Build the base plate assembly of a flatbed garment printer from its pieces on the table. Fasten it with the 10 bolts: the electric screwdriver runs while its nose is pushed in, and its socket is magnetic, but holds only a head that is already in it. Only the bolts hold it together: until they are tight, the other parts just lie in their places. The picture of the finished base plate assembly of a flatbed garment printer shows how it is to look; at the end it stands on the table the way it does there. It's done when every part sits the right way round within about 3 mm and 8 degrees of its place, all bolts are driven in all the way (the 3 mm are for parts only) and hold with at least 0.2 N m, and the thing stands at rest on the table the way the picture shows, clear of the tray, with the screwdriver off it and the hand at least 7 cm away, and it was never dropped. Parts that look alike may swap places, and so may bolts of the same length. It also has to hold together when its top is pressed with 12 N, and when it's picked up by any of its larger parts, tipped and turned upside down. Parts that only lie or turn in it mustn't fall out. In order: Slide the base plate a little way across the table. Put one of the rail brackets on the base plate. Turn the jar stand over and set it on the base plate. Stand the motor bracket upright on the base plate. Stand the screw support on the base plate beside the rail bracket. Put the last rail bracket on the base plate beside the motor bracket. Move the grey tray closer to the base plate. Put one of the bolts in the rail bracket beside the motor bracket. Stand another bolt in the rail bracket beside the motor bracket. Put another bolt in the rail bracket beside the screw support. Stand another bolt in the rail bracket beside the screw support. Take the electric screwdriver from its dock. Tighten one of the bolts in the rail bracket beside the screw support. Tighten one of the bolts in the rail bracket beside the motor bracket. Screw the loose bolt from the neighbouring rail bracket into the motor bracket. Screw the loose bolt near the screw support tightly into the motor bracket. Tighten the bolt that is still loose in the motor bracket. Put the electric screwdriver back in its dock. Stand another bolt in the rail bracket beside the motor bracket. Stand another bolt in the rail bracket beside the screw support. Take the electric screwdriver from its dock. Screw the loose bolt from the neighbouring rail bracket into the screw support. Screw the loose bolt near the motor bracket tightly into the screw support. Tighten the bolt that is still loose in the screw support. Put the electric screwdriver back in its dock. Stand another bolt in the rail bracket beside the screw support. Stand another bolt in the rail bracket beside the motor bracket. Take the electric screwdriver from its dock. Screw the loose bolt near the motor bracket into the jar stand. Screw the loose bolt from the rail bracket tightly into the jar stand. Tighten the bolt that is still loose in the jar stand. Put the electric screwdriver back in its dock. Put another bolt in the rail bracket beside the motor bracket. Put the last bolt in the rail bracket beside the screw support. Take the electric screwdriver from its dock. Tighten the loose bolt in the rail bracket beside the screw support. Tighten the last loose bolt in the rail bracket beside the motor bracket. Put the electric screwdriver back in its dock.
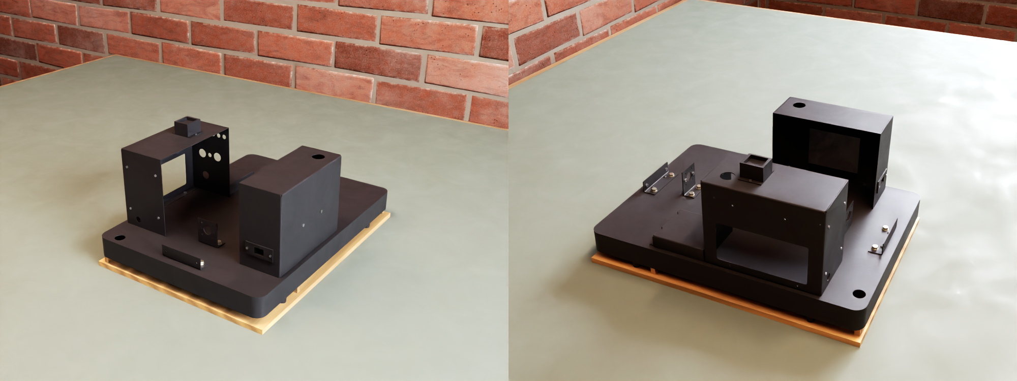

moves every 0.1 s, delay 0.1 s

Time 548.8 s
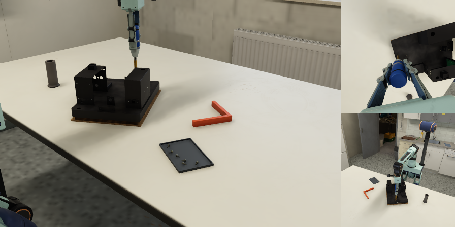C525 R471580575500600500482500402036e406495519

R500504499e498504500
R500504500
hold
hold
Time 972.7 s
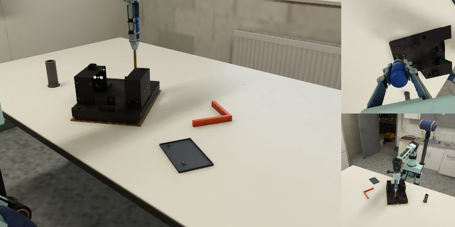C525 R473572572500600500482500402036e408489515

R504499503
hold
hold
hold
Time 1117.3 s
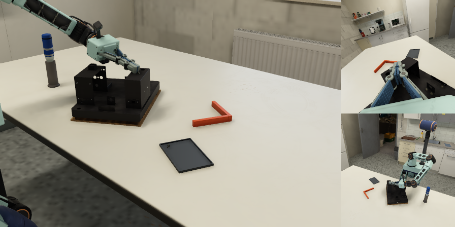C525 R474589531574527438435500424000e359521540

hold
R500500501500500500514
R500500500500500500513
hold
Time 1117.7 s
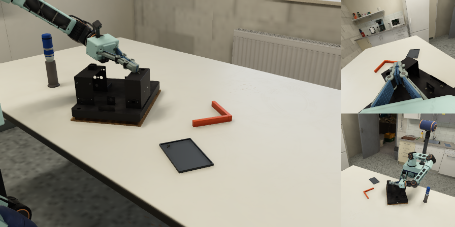C525 R473589532574527438435500424008e359521540

hold
hold
R501500500
R502500499
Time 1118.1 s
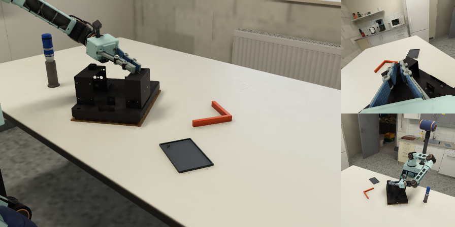C525 R473589532574527438435500424013e359520540

R503499498
R503499497
hold
hold
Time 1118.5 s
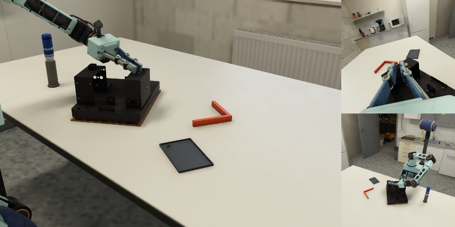C525 R474589531574527438435500424013e359520540

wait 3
R500501500
R500503500
R500504500
hold
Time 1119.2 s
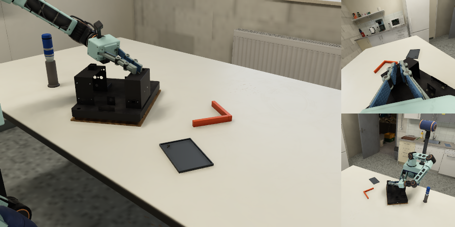C525 R474590531574527438435500424013e359521540

hold
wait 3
R500501500500500500494
R500501500500500500494
R500501500500500500488
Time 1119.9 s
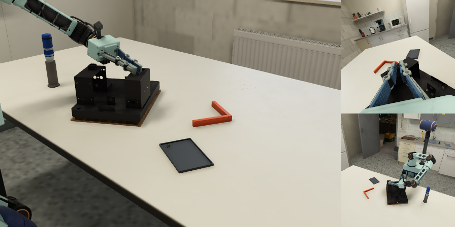C525 R474590531574526438435500424006e359521540

hold
hold
hold
hold
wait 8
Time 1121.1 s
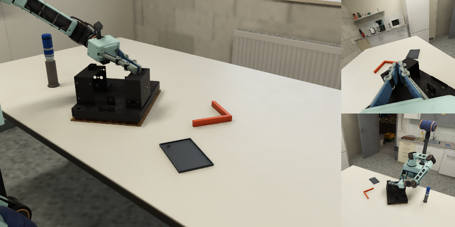C525 R474590531574526438435500424005e359521540

R500499501
R500497501501500502500
R500494499503500504500
R501493498506500507500
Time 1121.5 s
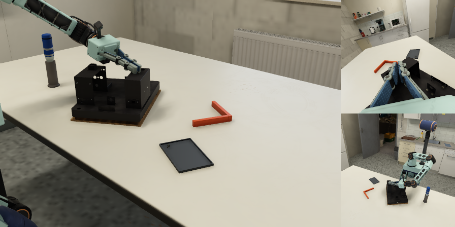C525 R474589531573528438435500424005e360518539

R502493498510500512500
R503493498514500516500
R503494496515500518500
R503495497516499519500
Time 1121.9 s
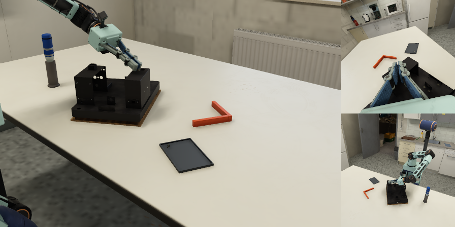C525 R475586530566552445436500423005e367498531

R502495498515495518500
R499496497512490516500
R497498497509483514500
R496498496507477513500
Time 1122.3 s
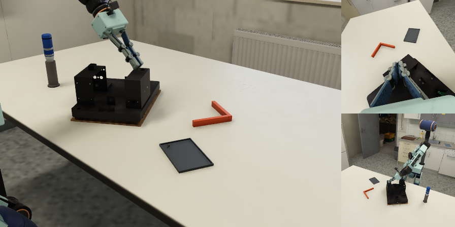C525 R475584529554578468449500414005e377478515

R494498496505472512500
R493499497504469511500
R492501497503467512500
R493501497501467512500
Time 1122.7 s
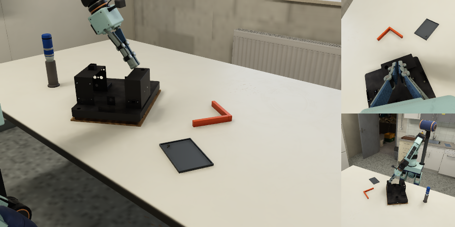C525 R473584527549587493486500401005e385464493

R494500498499468511500
R493499499498467511500
R493500499497466511500
R493500499496466511500
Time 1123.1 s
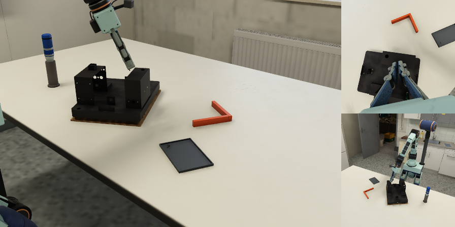C525 R470583526533594511535499406005e395460478

R492501500494467511500
R491501500493467510500
R491501500492467508500
R491502499491467506500
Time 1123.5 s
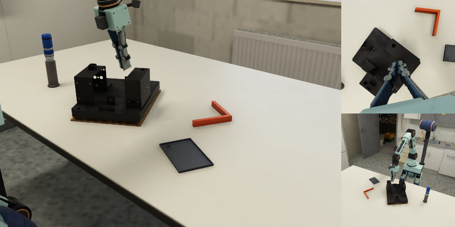C525 R466583526512598513576500435005e403462475

R491505499491469505500
R491509500492474504500
R493516500494480502500
R496524499495486501500
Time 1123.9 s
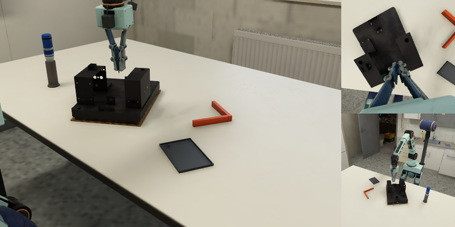C525 R463586526501600504596500473005e409465478

R498528500497493501500
R500527501
R500522500
R499515500
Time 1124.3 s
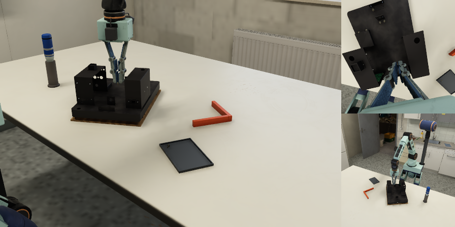C525 R462598526500600500598500482005e414470482

R499507500
R500502499
hold
hold
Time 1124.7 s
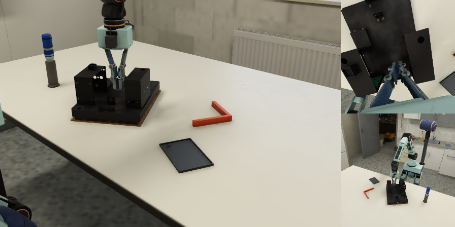C525 R462601526500600500598500482005e415470483

hold
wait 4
R499500496
R498501490500499500500
R497502481
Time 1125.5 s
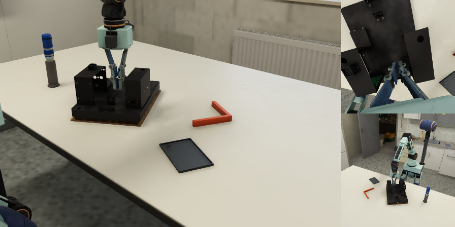C525 R461601524500600500598500482005e415470482

R496503476
R495507475
R495511479
R497513486
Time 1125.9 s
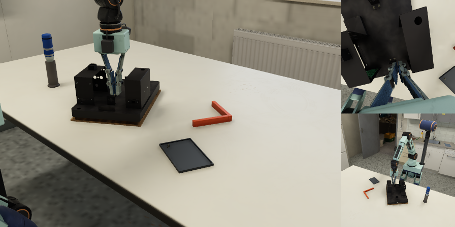C525 R460603514500600500598500482005e414468477

R499513492
R500510496
R500505499
hold
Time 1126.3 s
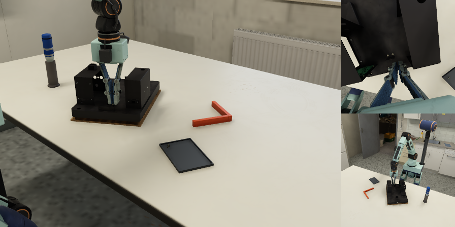C525 R459608511500600500598500482005e416469478

hold
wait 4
R500500500501500499500
hold
R499500499
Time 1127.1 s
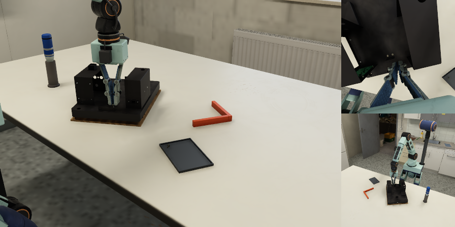C525 R459608511501600501598499482005e416469478

hold
hold
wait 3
R501500500499500500500
R501500500498500500500
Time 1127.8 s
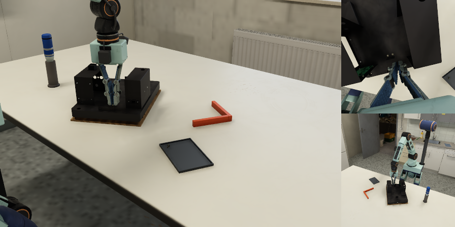C525 R459608511501600501598499482005e416469478

hold
hold
hold
hold
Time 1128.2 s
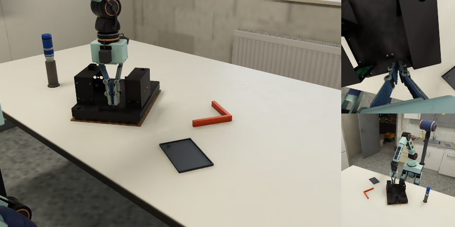C525 R459608511501600499598499482005e416469479

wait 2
R500503500
R500507500e500507500
R500509500
R500505500
hold
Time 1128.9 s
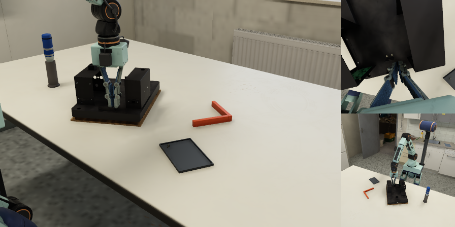C525 R459611511501600499598499482005e416471479

hold
hold
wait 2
R500501501
R500503501
